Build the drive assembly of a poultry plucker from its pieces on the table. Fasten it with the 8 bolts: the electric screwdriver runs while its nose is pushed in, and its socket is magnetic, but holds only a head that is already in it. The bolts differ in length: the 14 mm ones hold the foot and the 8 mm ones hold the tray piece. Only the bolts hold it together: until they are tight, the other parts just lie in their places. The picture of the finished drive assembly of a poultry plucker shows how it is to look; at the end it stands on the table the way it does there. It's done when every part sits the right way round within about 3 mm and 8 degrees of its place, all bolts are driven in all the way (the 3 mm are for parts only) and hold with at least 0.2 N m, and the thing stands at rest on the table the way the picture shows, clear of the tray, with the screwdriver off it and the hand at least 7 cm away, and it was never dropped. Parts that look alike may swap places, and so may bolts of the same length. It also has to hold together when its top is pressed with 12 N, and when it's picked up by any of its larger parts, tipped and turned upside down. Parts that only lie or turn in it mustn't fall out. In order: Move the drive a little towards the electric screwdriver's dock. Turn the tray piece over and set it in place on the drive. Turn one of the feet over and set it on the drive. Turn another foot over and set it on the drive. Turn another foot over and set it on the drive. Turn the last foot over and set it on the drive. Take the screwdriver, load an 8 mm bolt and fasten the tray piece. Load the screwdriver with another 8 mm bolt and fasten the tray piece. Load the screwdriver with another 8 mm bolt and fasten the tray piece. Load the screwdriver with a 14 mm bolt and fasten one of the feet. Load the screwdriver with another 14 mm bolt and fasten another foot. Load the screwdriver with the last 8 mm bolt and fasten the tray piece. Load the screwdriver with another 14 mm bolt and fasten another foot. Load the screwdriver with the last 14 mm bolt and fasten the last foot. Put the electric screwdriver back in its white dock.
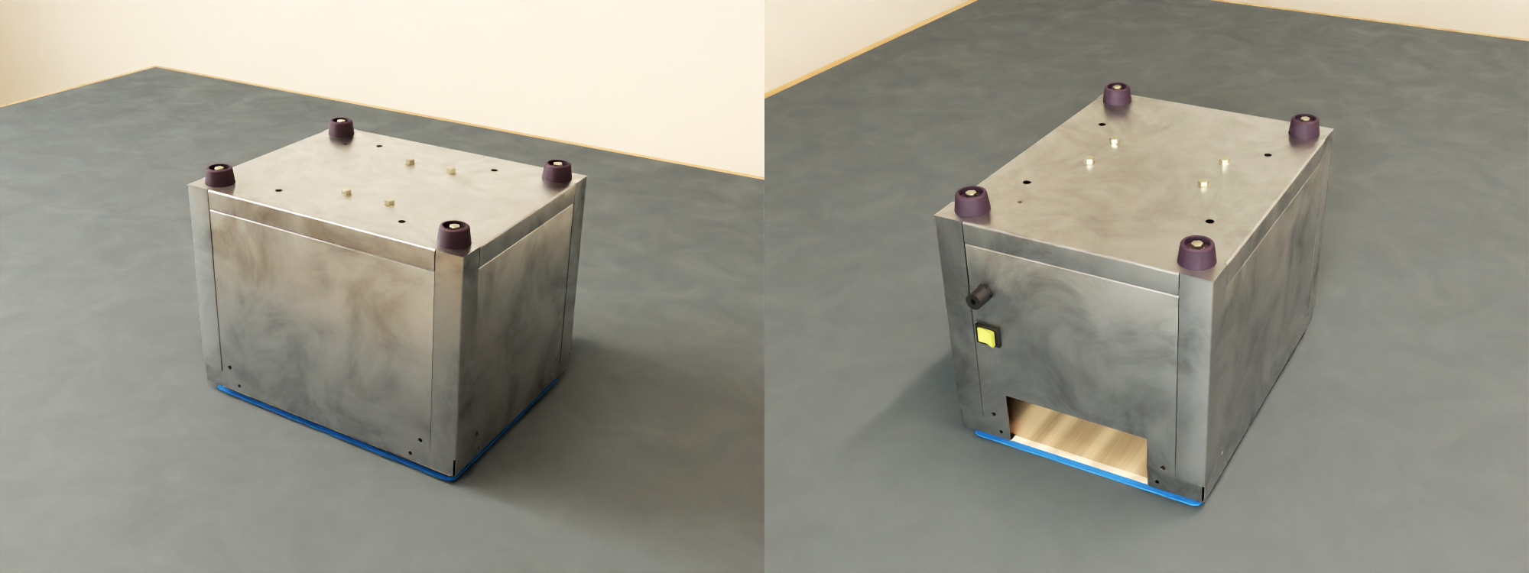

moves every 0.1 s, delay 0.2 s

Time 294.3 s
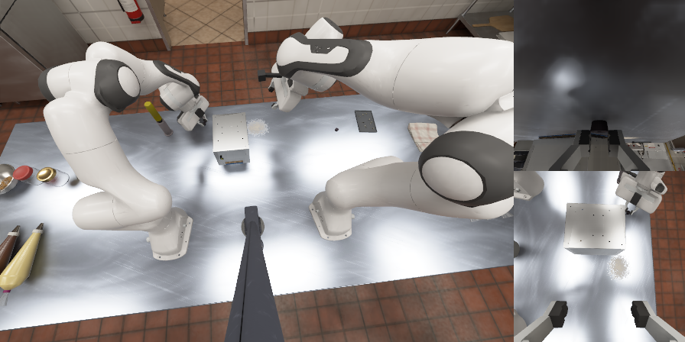C567 R515643383450587497487497599063e587559283 L429720413550584477540500591018e399590343

R476496496506490513500 L503479498502504497500
R467493495509487516500 L504473495504508494500
R462492494512485519500 L506469491507511491500
R459493491513484522500 L507466489509515488500
R458494491514485523500 L508466487511518485500
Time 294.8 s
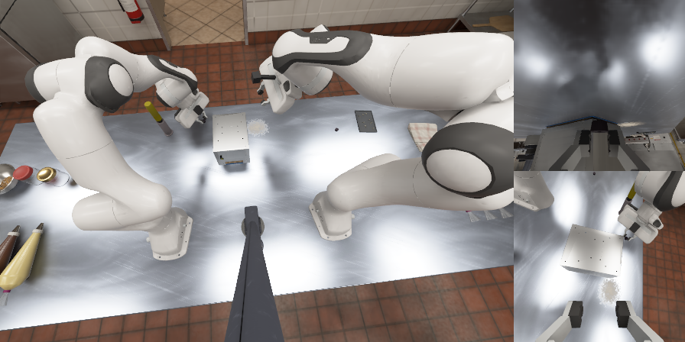C567 R502641381434575495472481594036e588559287 L431710411553582477548493588018e399585339

R458493492515487522500 L510466485513520483500
R459493494515489521500 L510466484515520481500
R462495495513491518500 L510468483516520481500
R466498496510493514500 L508469483517519481500
R470500495507495510500 L508470482517518481500
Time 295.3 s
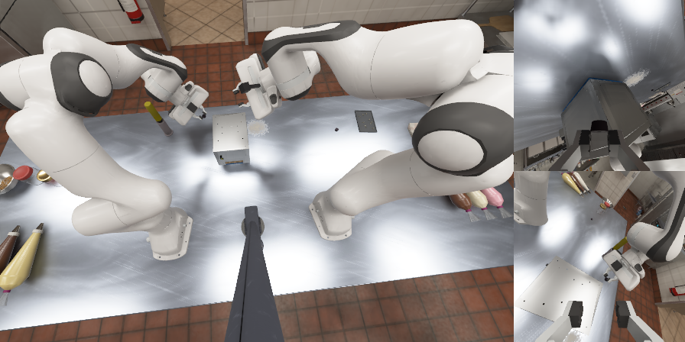C567 R481637377412546492464444575036e585558296 L436693403567570476567458561018e395576329

R476503495504498507500 L508471481518517480500
R482503496 L509472481519517480500
R487504497 L510472481520515480500
R491502499 L509472481520514480500
R495502499 L508472482521513481500
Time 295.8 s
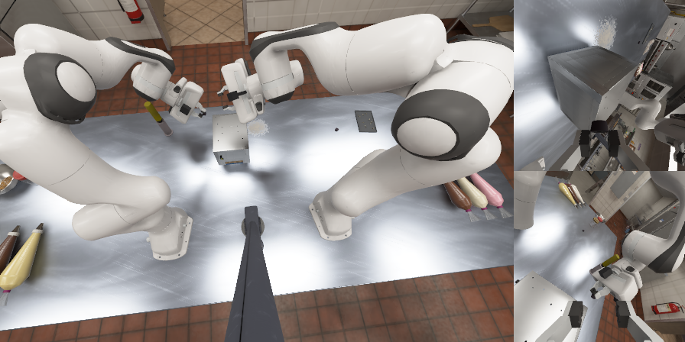C567 R467638375407534491468433567036e577558304 L441676392581551473556418514018e395569317

R498500500 L508473483522512481500
L509473483522511480500
L510474482522510480500
R500500500 L509474482523508480500
L509474482524507480500
